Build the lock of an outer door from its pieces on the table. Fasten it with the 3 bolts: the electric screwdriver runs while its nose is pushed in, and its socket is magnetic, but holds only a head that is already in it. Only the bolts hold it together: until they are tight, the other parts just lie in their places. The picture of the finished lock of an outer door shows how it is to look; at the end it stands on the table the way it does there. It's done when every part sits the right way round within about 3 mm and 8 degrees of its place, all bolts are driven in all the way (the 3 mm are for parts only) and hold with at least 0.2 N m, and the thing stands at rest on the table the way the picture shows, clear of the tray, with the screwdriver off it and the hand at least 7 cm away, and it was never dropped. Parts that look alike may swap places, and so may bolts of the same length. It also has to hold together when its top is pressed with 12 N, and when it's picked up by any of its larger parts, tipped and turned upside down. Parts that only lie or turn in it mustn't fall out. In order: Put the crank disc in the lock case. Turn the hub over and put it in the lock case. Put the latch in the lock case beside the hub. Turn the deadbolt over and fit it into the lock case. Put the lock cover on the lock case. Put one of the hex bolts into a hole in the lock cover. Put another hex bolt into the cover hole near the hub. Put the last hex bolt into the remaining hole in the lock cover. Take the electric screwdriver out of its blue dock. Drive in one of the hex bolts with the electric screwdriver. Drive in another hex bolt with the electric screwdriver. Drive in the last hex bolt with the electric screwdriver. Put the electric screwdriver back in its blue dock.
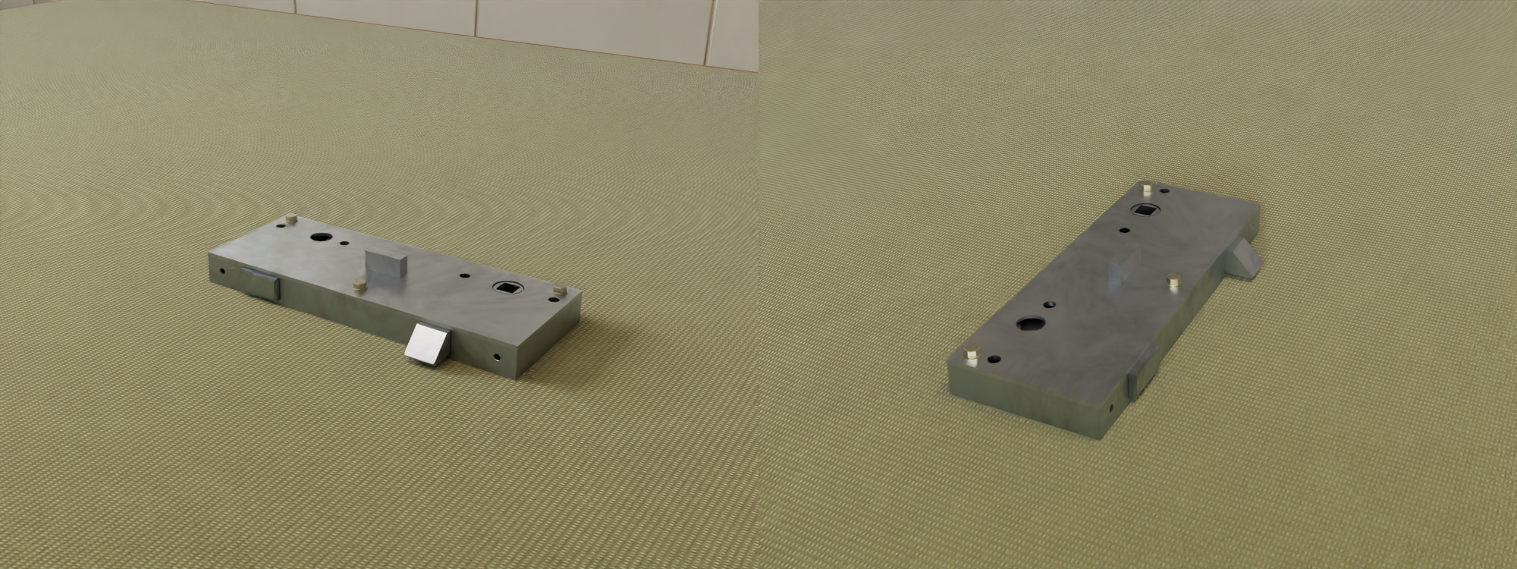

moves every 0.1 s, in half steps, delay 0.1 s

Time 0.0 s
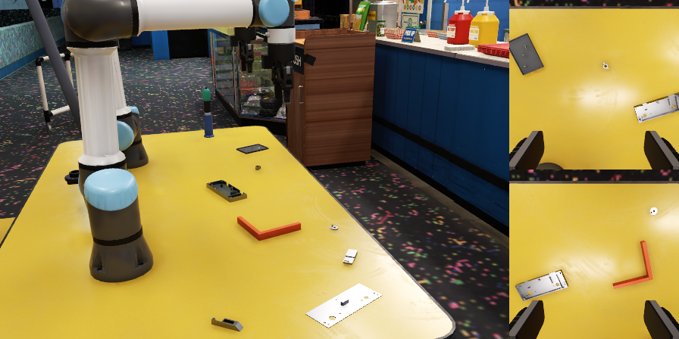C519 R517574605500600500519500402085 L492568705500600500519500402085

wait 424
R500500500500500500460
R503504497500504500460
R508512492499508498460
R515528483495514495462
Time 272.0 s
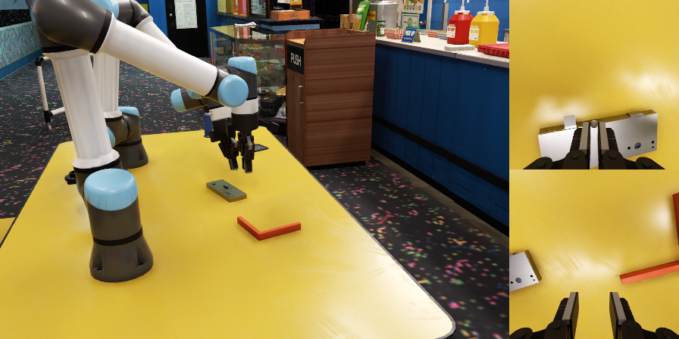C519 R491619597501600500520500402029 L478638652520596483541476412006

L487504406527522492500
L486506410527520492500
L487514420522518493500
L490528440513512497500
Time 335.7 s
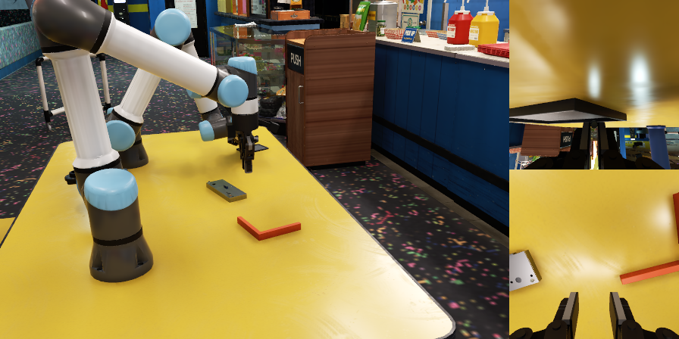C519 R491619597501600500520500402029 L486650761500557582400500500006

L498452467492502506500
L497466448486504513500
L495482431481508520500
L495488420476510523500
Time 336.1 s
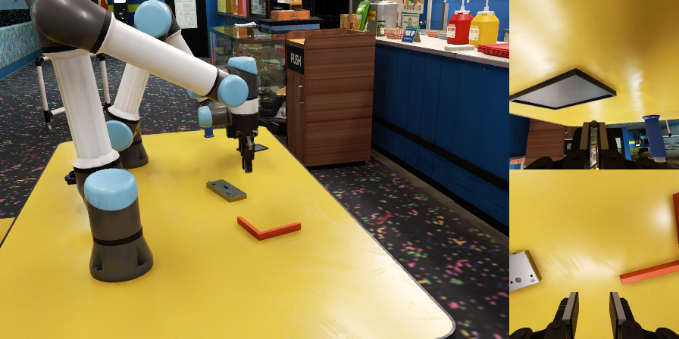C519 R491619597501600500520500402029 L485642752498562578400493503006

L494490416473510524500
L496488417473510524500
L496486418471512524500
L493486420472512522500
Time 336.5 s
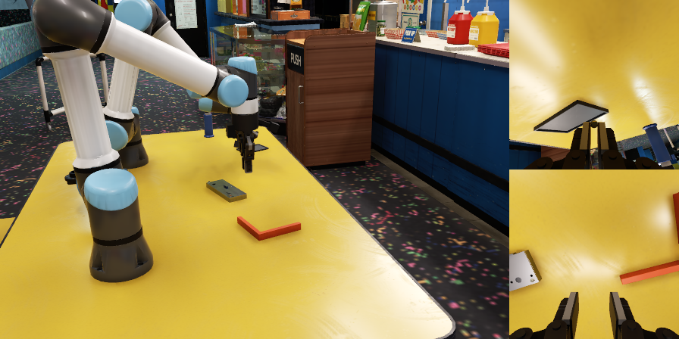C519 R491619597501600500520500402029 L484640734492575566404477514006

L492488418470512521500
L494488416470514521500
L497486415470514519500
L496490417471514517500
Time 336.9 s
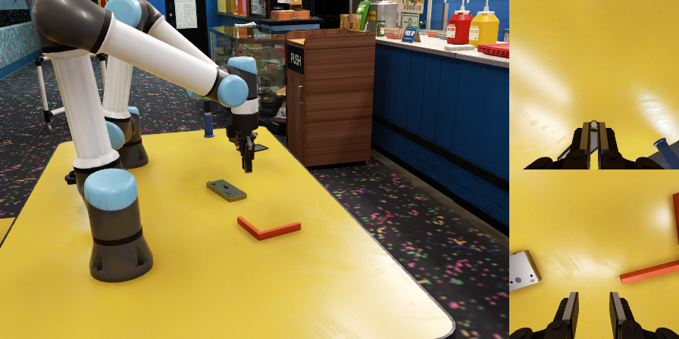C519 R491619597501600500520500402029 L482637716486585551410467530006

L496494418469516517500
L493498420467516516500
L495500420467516514500
L499506423470518513500
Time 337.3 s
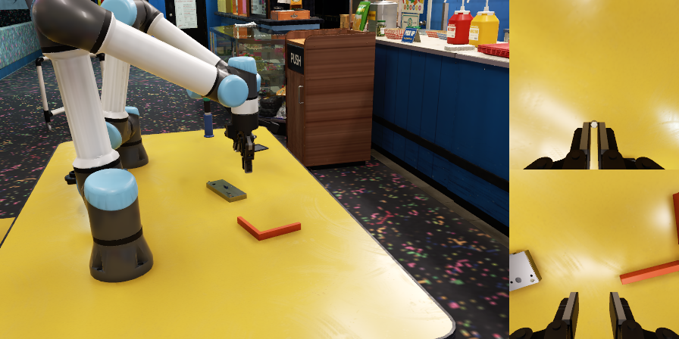C519 R491619597501600500520500402029 L481635698481592534419465548006

L499510423468518513500
L497512421468516511500
L494510418467518508500
L494508418467518508500
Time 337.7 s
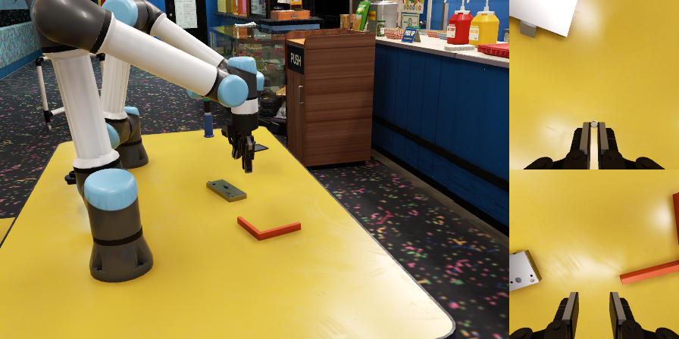C519 R491619597501600500520500402029 L480637681476596516430471565006

L496504418467518508500
L497506421467518506500
L499508421466518504500
L501510422467516502500
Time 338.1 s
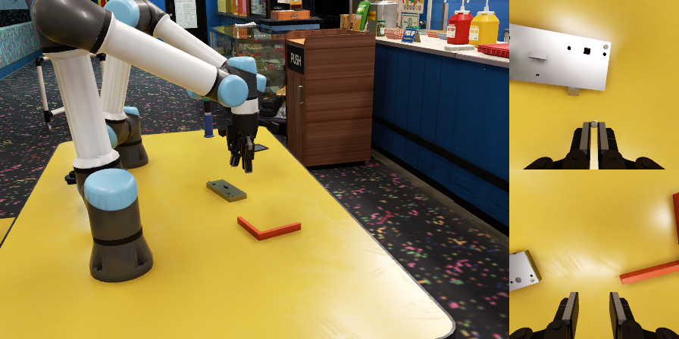C519 R491619597501600500520500402029 L479638663472596498441485579006

L502516428471514501500
L504528445481508501500
L504536462489504501500
L502532478
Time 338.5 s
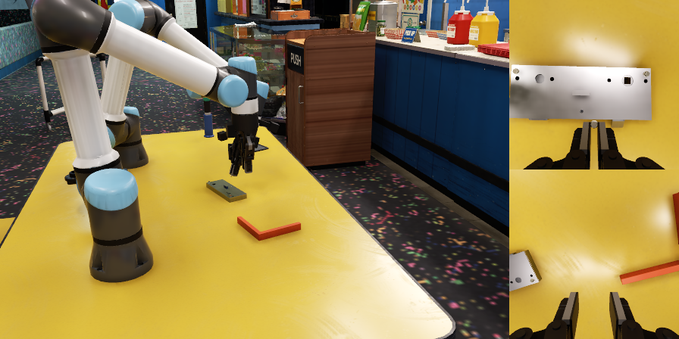C519 R491619597501600500520500402029 L479643649469594485449497586006

L501522490496500499500
hold
hold
L500500500
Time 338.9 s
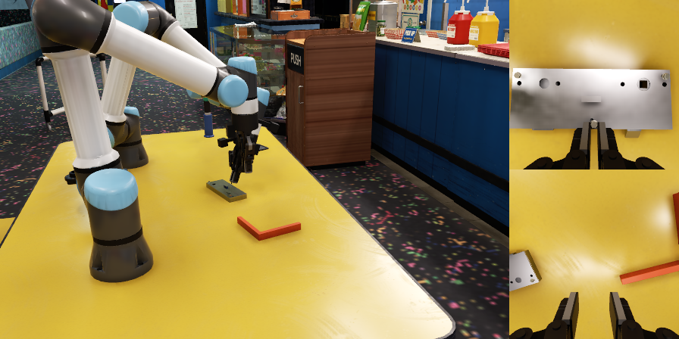C519 R491619597501600500520500402029 L479647647469594483449499586006

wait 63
L500502500
L500504498
L501506496
L501506496
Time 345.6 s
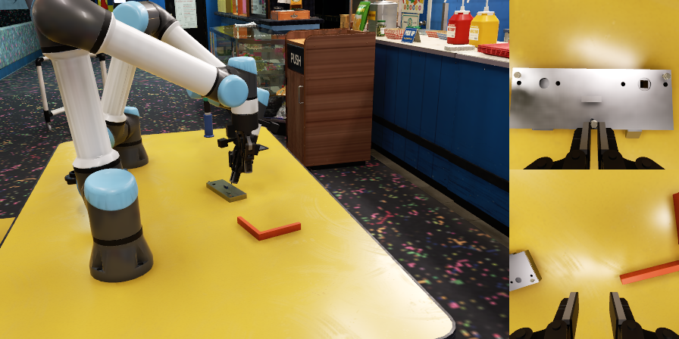C519 R491619597501600500520500402029 L479647647469594483449499586006

L500508498
L498508500
L498506500
L500504500
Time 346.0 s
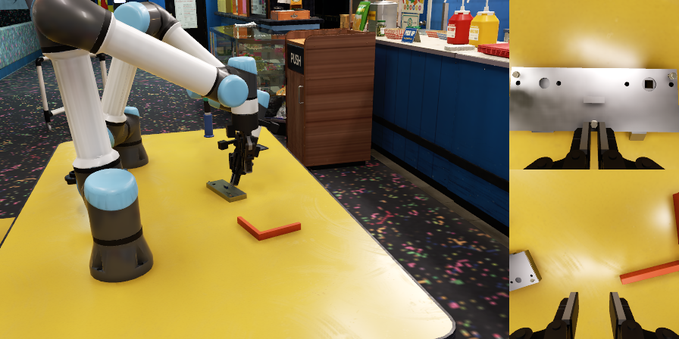C519 R491619597501600500520500402029 L479649647469594483449499586006

L500504500
L500504500
L500504500
hold
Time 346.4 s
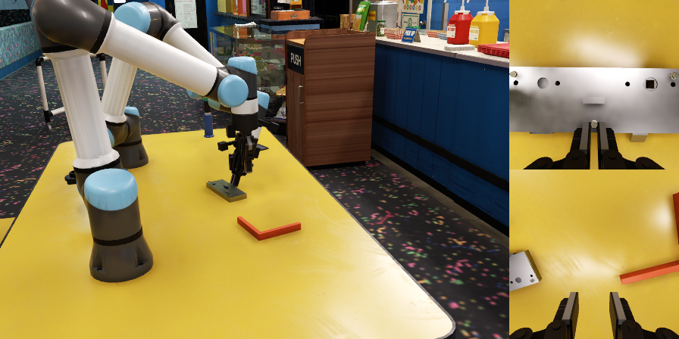C519 R491619597501600500520500402029 L479649647469594483449499586006

hold
hold
hold
hold
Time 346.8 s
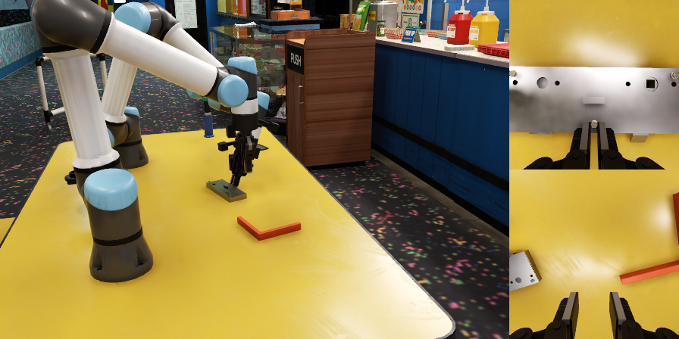C519 R491619597501600500520500402029 L479650647469594483449499586006

hold
hold
hold
hold
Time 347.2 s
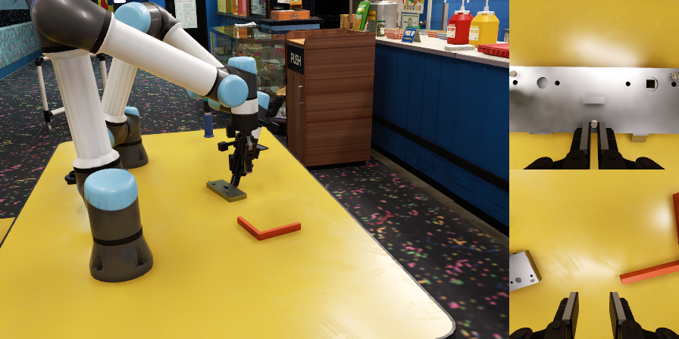C519 R491619597501600500520500402029 L479650647469594483449499586006

L500502500
hold
L498504500
hold
L500500500
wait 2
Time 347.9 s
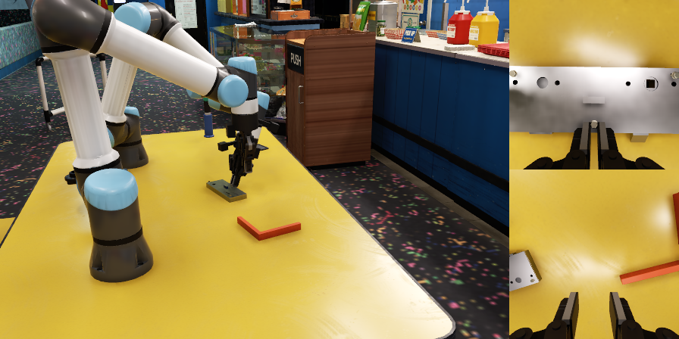C519 R491619597501600500520500402029 L479650647469594483449499586006

hold
hold
hold
hold
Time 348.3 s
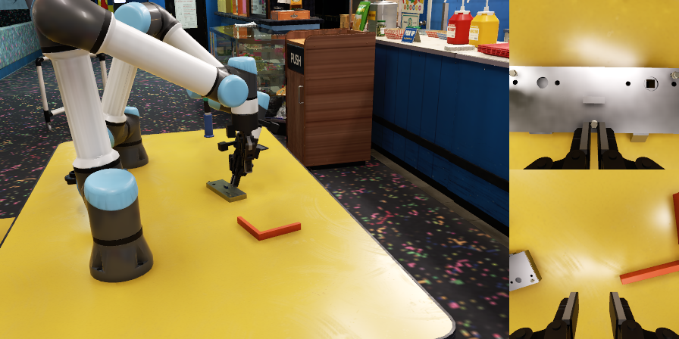C519 R491619597501600500520500402029 L479650647469594483449499586006

hold
hold
hold
hold
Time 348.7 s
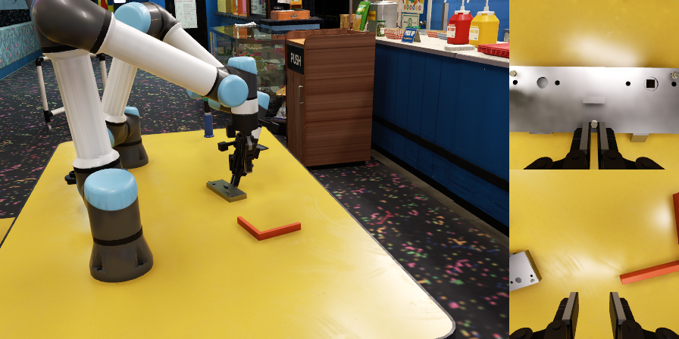C519 R491619597501600500520500402029 L479650647469594483449499586006

hold
hold
hold
hold
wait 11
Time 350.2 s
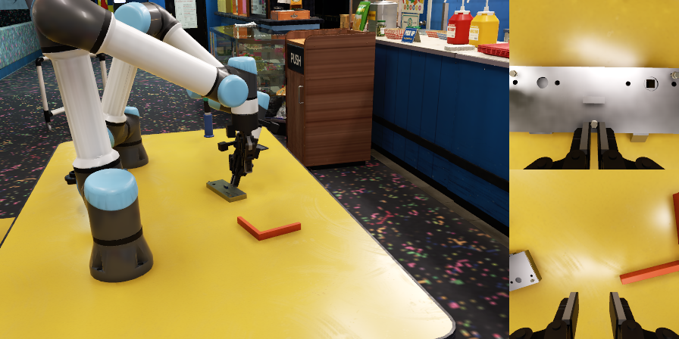C519 R491619597501600500520500402029 L479650647469594483449499586006

hold
hold
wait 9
R502498492 L500500500500500500505
R505496472
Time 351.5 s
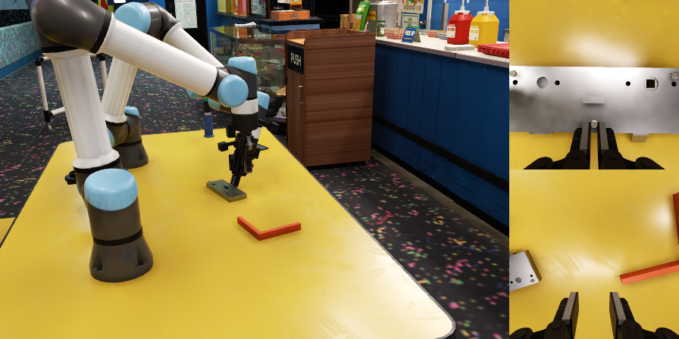C519 R491619597501600500520500402029 L479650647469594483449499586006

R510496453
R512502445
R511506449 L500498500
R505504472 L500492500
